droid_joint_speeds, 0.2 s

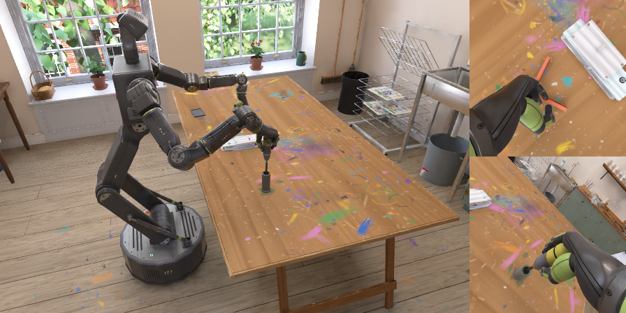R joints 27 50 1 95 61 -82 -9, 517 -412 231, 4 5 -100, 96 27 5, 26, tips 16 28 124, 25 68 125, 6 69 125, -10 44 56, -22 42 51. L joints 56 15 -29 41 47 -95 2, 548 196 83, -67 -14 -73, -74 23 63, 3, tips 18 -34 106, 18 -60 108, 7 -44 74, -10 -40 66, -21 -39 60. Torso joints 458. Base. Camera 92 -1551 980, 20 81 -55, 96 -26 -3

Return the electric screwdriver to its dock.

[-0.25, -0.08, 0.02, -0.06, -0.07, 0.26, -0.11, 0.89, 0.000, 0.000, 0.000, 0.000, 0.000, 0.000, 0.000, 0.000, 0.000, 0.000, 0.000, 0.000, 0.000, 0.000, 0.000, 0.00, 0.00, 0.00, 0.00, 0.00, 0.00, 0.00, 0.97, 0.000, 0.000, 0.000, 0.000, 0.000, 0.000, 0.000, 0.000, 0.000, 0.000, 0.000, 0.000, 0.000, 0.000, 0.000, 0.000, 0.000, 0.000, 0.00]
